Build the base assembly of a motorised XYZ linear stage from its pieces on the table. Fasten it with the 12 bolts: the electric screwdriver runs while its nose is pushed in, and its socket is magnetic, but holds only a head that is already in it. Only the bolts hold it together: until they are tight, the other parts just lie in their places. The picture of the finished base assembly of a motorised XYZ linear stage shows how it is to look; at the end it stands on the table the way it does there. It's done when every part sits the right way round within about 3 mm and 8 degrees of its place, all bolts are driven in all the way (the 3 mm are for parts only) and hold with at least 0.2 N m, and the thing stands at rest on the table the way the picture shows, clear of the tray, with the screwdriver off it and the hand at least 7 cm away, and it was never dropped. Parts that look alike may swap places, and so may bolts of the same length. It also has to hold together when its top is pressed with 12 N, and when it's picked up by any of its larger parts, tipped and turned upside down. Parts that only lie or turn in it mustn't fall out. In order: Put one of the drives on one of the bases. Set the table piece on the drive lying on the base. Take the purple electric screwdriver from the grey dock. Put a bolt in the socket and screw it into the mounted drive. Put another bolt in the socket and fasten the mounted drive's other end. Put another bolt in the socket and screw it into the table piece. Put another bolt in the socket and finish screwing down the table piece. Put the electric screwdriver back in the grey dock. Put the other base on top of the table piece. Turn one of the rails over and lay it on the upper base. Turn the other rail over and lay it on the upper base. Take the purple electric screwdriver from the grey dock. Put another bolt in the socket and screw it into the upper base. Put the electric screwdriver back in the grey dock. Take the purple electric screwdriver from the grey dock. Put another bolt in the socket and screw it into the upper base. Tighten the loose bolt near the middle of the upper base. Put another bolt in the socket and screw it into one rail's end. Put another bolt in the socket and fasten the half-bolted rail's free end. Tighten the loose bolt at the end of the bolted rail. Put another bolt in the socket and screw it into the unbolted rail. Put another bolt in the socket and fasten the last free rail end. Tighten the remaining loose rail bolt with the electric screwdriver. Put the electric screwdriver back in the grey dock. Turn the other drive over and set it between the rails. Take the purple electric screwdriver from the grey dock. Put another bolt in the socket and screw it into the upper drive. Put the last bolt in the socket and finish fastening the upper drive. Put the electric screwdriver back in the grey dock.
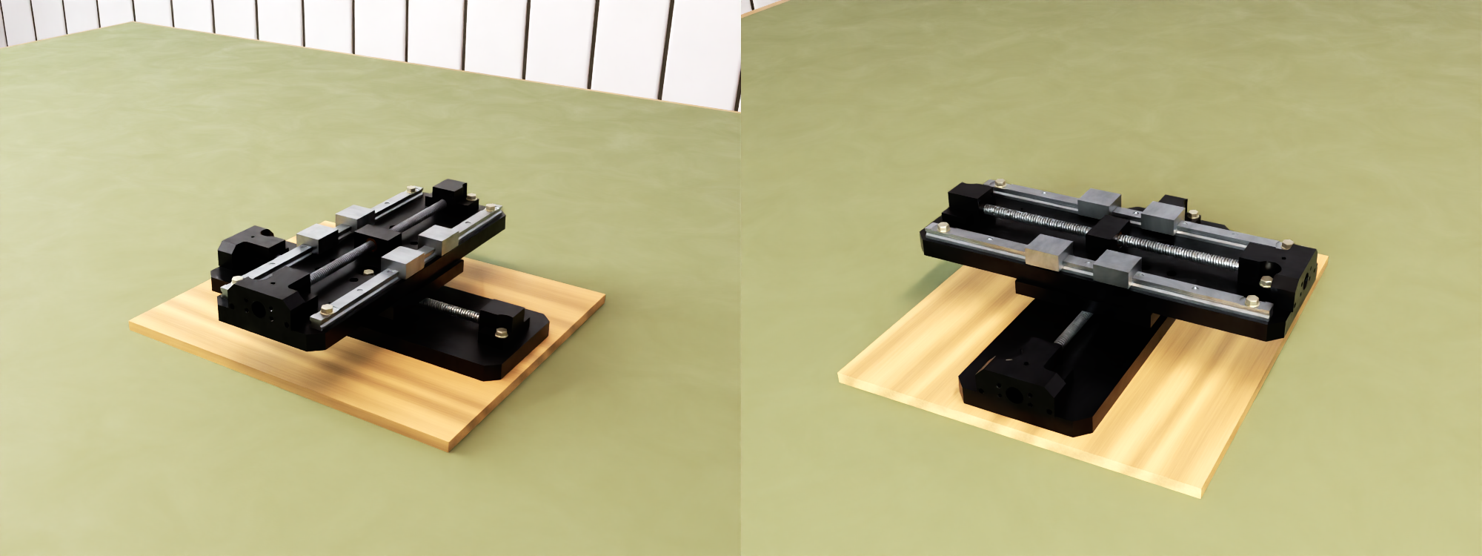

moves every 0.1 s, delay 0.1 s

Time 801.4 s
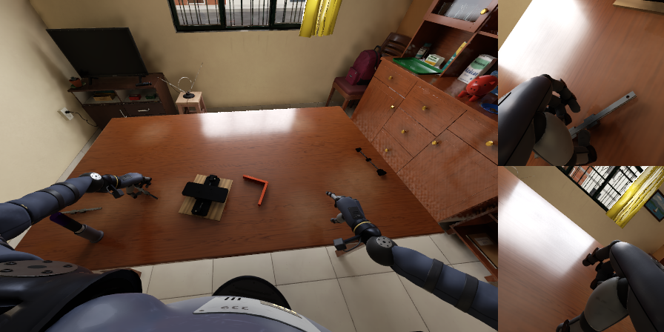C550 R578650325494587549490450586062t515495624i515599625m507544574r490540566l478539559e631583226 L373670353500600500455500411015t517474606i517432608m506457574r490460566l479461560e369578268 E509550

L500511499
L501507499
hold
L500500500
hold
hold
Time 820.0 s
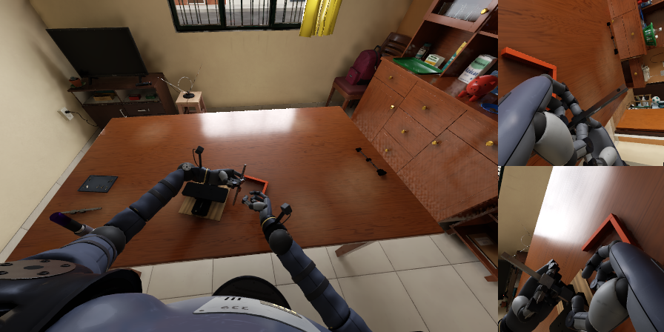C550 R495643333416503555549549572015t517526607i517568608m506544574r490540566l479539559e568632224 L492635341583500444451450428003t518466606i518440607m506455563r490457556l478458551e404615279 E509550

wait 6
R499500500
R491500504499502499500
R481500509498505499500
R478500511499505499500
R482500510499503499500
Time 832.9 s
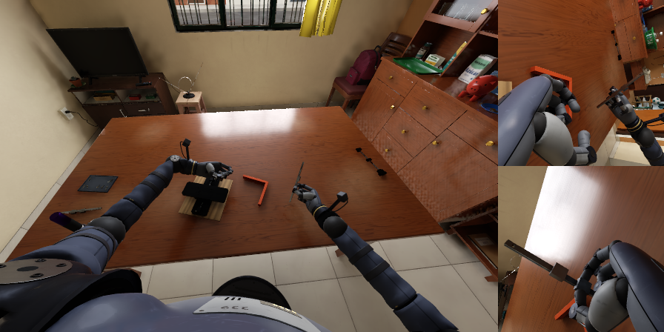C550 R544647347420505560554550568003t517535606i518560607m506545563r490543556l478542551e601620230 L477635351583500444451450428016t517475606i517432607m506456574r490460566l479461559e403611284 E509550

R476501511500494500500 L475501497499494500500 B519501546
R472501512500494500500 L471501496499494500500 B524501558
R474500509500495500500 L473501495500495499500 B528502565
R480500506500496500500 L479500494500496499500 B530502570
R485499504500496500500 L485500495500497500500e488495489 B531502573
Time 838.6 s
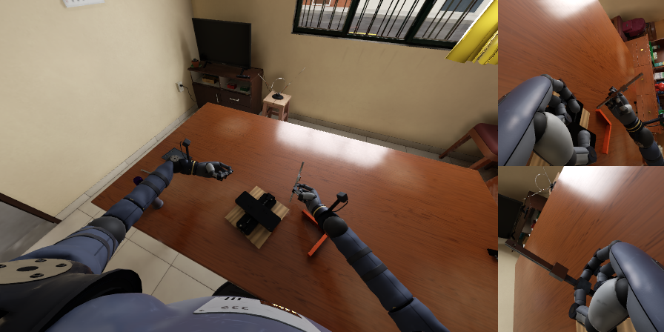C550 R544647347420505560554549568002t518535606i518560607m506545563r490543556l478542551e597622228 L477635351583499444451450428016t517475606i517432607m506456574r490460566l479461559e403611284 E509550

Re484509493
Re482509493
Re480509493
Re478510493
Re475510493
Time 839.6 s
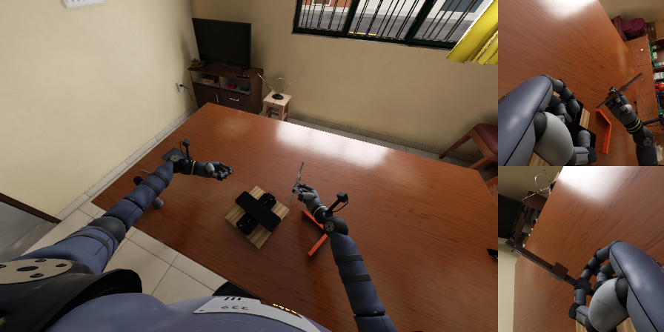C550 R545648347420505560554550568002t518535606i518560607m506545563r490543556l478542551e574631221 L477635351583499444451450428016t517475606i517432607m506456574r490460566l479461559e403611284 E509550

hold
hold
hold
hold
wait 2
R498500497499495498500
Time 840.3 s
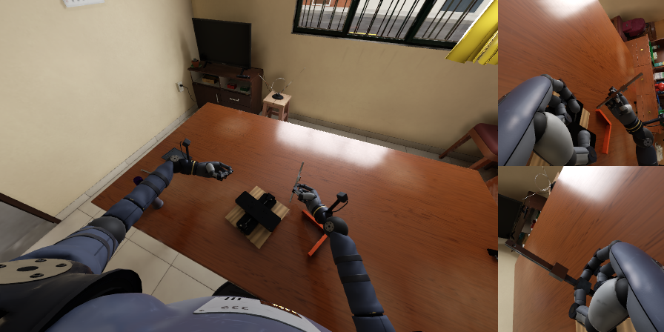C550 R545648347420505560554549568002t518535606i518560607m506545563r490543556l478542551e572631221 L477635351583499444451450428016t517475606i517432607m506456574r490460566l479461559e403611284 E509550

R493500492498484493500e537490508
R490500488497475490500
R490500485497472489500
R489500485497471489500
R487500487497471488500t502511494
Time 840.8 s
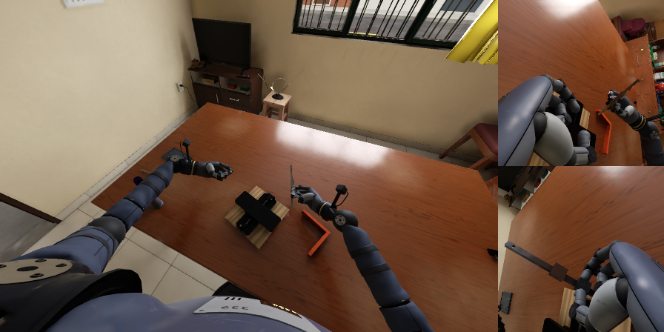C550 R540648341407518533538546580002t518535606i518560607m506545563r490543556l478542551e590625226 L477635351583499444451450428016t517475606i517432607m506456574r490460566l479461559e403611284 E509550

R487499489499471488500
R487498490500471488500i502490495
R487498490501471488500
R487497491503472488500
R486497492504472489500
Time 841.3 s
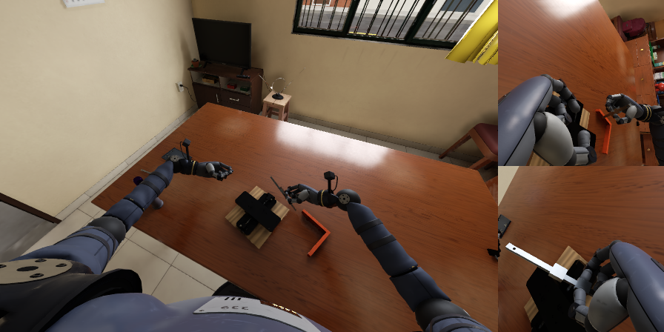C550 R533649333410539483502543590002t518535606i518560607m506545563r490543556l478542551e601618242 L477635351583499444451450428016t517475606i517432607m506456574r490460566l479461559e403611284 E509550

R486498493505471489500
R486498494506471490500
R486498495507472491500
R486498496508472492500
R486498496509472492500
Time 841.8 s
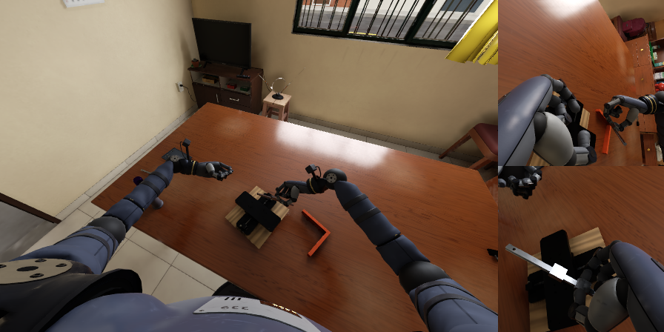C550 R526649328442560445459537583002t518535606i518560607m506545563r490543556l478542551e598613259 L477635351583499444451450428016t517475606i517432607m506456574r490460566l479461559e403611284 E509550

R486498496510472493500
R486498497511472494500
R487498498511472496500
R487498498511473497500
R488498498512473498500
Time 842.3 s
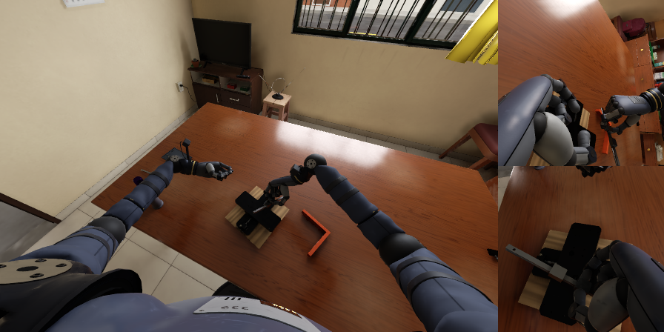C550 R521649326481576437424529558002t518535606i518560607m506545563r490543556l478542551e591609274 L477635351583499444451450428016t517475606i517432607m506456574r490460566l479461559e403611284 E509550

R488498499512472499500
R489499500511472500500
R489500501511472502500
R490500502511472503500
R490501503511472504500
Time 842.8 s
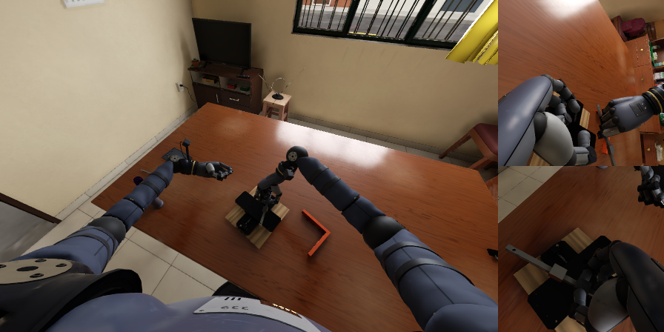C550 R516649326510588453404521518002t518535606i518560607m506545563r490543556l478542551e582605283 L477635351583499444451450428016t517475606i517432607m506456574r490460566l479461559e403611284 E509550

R491501505511472506500
R492502505510472507500
R492503506509473507500
R493505507508472508500
R494505508508472509500
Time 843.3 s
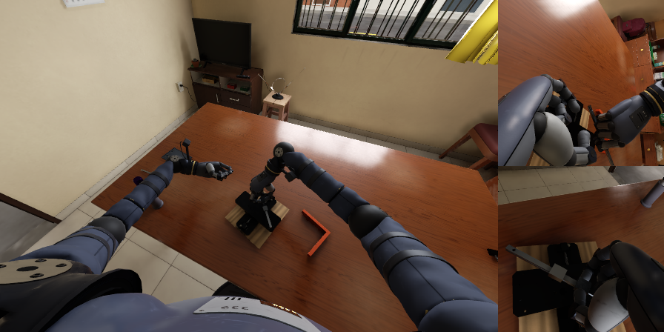C550 R512651330518596477405511470002t518535606i518560607m506545563r490543556l478542551e574602289 L477635351583499444451450428016t517475606i517432607m506456574r490460566l479461559e403611284 E509550

R494505509507472510500
R495507510506473510500
R496510511506474510500
R497513509504479508500
R498515505502488504500t500511494
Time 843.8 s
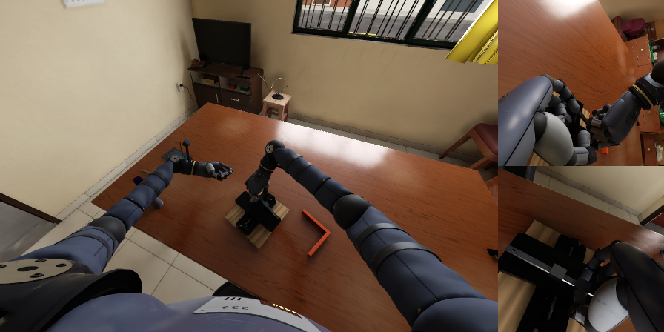C550 R509655336506600495430501429002t518535606i518560607m506545563r490543556l478542551e564598294 L477635351583499444451450428016t517475606i517432607m506456574r490460566l479461559e403611284 E509550

R500514501
R501509499501499500500
R501504499
R501502500
hold
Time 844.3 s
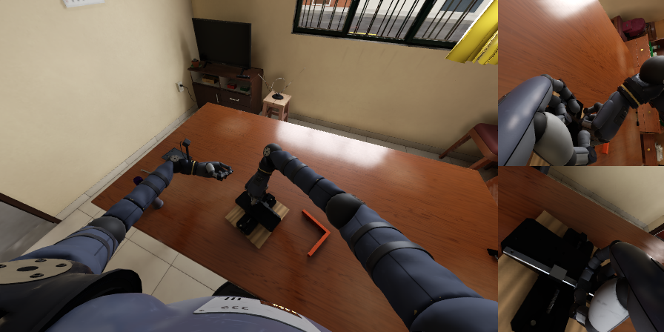C550 R508660336505600497435501424002t517535606i518560607m506545563r490543556l478542551e559597295 L477635351583499444451450428016t517475606i517432607m506456574r490460566l479461559e403611284 E509550

hold
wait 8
Rt502511494
hold
hold
hold
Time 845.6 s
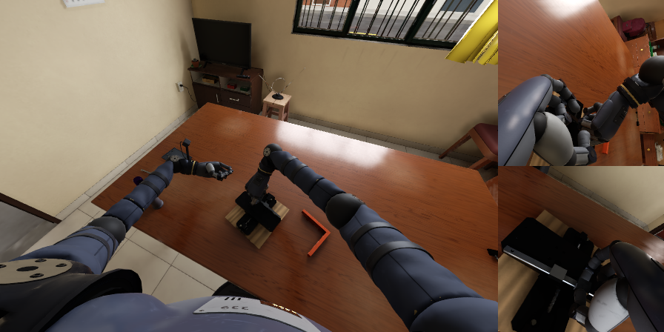C550 R508661337505600497435501424002t518535606i518560607m506545563r490543556l478542551e559597295 L477635351583499444451450428016t517475606i517432607m506456574r490460566l479461559e403611284 E509550

Rt501511494
hold
hold
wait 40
R500501499499500499500
R499503499497501496500e492491506
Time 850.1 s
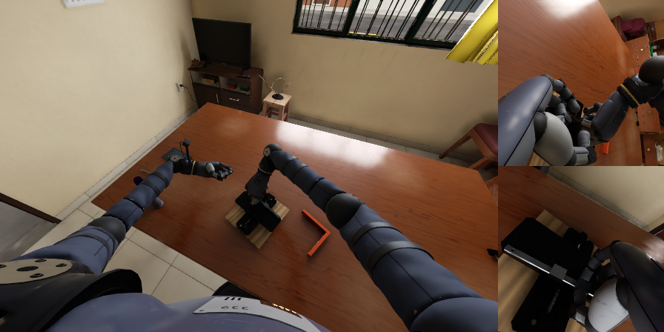C550 R508661337505600497435501424002t518535606i518560607m506545563r490543556l478542551e559597295 L477635351583499444451450428016t517475606i517432607m506456574r490460566l479461559e403611284 E509550

R499505499495501494500
R499506499495501493500
R499506498496500495500e485492506
R499503499
R501501500
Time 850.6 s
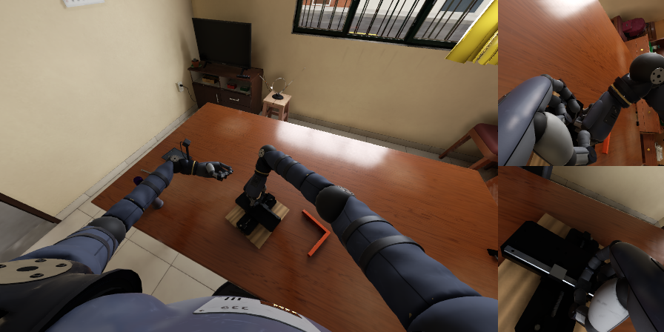C550 R508663336514598489435501424002t518535606i518560607m506545563r490543556l478542551e552593298 L477635351583499444451450428016t517475606i517432607m506456574r490460566l479461559e403611284 E509550

hold
hold
hold
hold
hold
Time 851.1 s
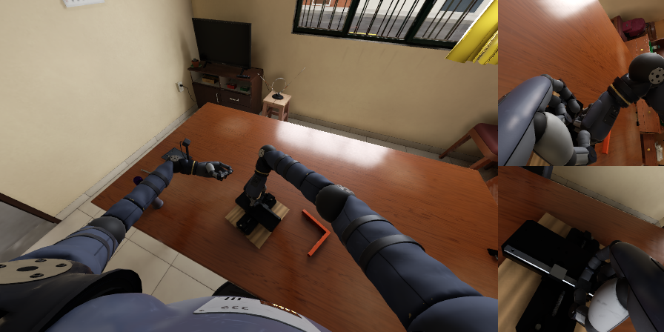C550 R508664336514598489434501424002t518535606i518560607m506545563r490543556l478542551e552593298 L477635351583499444451450428016t517475606i517432607m506456574r490460566l479461559e403611284 E509550

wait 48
Rt500508496i501493497
Rt500502499i500498499
Rt500499500i500501500
Rt500498501i500502500
hold
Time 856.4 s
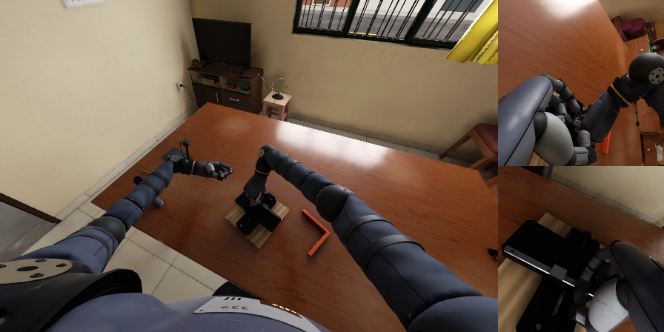C550 R508664336514598489434501424004t518534606i518561607m506545563r490543556l478542551e552593298 L477635351583499444451450428016t517475606i517432607m506456574r490460566l479461559e403611284 E509550

Rt500499500
Rt501497500i500502499
hold
R500500500t500497500m500500501
Ri499501501m500499505r500499502l500499501
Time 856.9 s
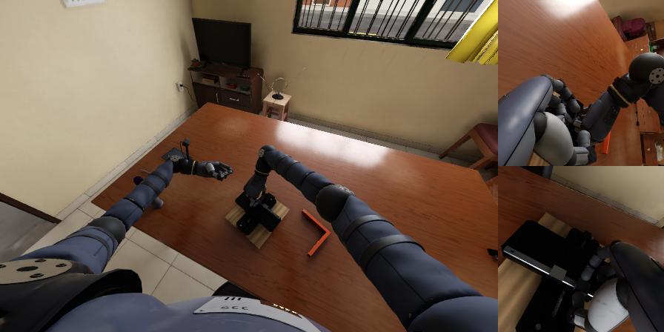C550 R508664336514598489434501424009t518531606i518564607m506545563r490543556l478542551e552593298 L477635351583499444451450428016t517475606i517432607m506456574r490460566l479461559e403611284 E509550

Rm500500506r500498506l501498505
Rm500500506r500498504l500498504
R500498500t500499500m500500506r500498506l501498506
R499491500m500499505r500499505l500499504e506494503
R499483500m500500502l500500504
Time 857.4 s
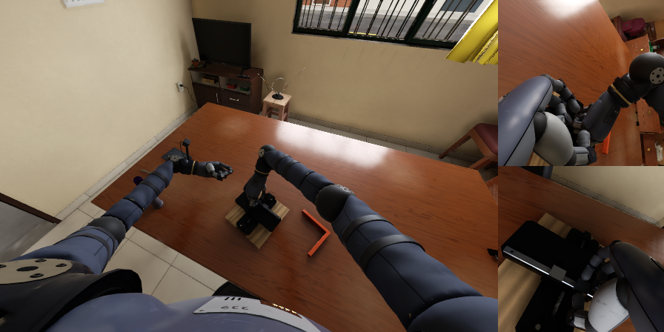C550 R508663336514598489434501424011t518529606i517565608m506544572r490540562l479539557e552593298 L477635351583499444451450428016t517475606i517432607m506456574r490460566l479461559e403611284 E509550

R500478501m500500502l500500502e515487507
R501478500r500500501
R501483500
R500489499
hold
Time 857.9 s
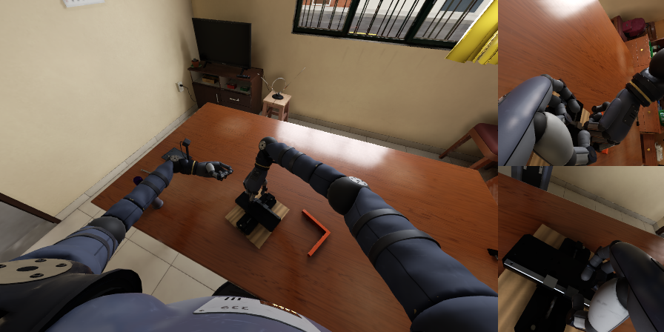C550 R508654336514598490434501424011t518528606i517565608m506544574r490540566l479539559e558588301 L477635351583499444451450428016t517475606i517432607m506456574r490460566l479461559e403611284 E509550

hold
hold
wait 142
R501499500
R511491499500503500500e517495500
R524481497500506500500
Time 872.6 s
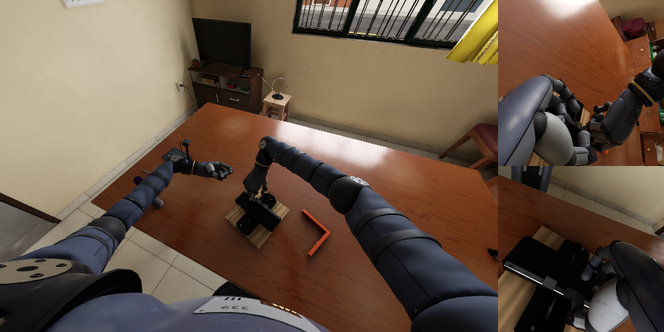C550 R508652336514598489434501424011t518528606i517565608m506544574r490540566l479539559e559587301 L477635351583499444451450428016t517475606i517432607m506456574r490460566l479461559e403611284 E509550

R538480494500508500500
R546485492500510500500
R549491492499511500500
R548495492499511500500e547498481
R547498492499511500500
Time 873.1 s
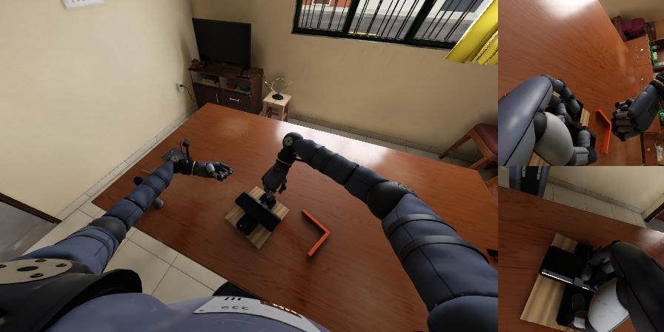C550 R528645333512598488424502436011t518528606i517565608m506544574r490540566l479539559e583587296 L477635351583499444451450428016t517475606i517432607m506456574r490460566l479461559e403611284 E509550

R547498491500511500500
R547500491500511500500
R547502492500511500500
R548504493499511500500e530495476
R548505493499510500500
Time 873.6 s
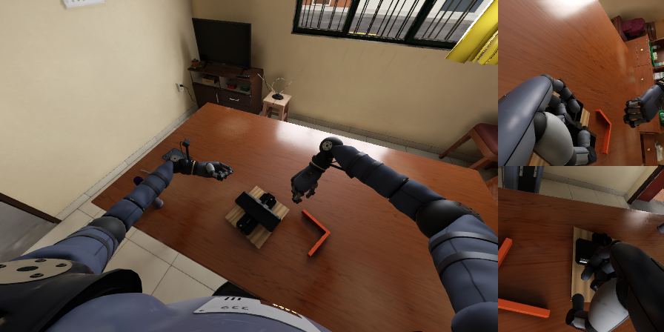C550 R553644328509599486412502453011t518528606i517565608m506544574r490540566l479539559e605586283 L477635351583499444451450428016t517475606i517432607m506456574r490460566l479461559e403611284 E509550

R545506493500509500500
R538507493500509500500
R527505495500507499500
R516503497500504499500
R507501498
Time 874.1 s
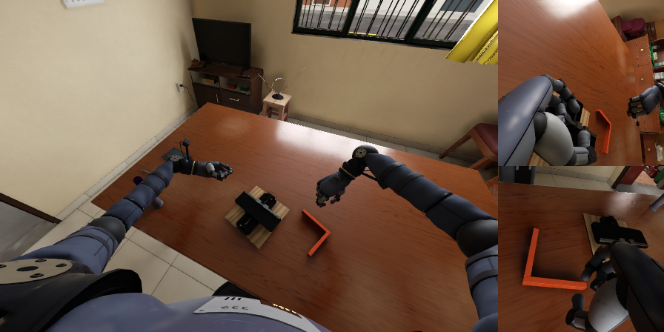C550 R574647325507598484405501468011t518528606i517565608m506544574r490540566l479539559e616584272 L477635351583499444451450428016t517475606i517432607m506456574r490460566l479461559e403611284 E509550

R503500499
hold
hold
hold
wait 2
B507500500
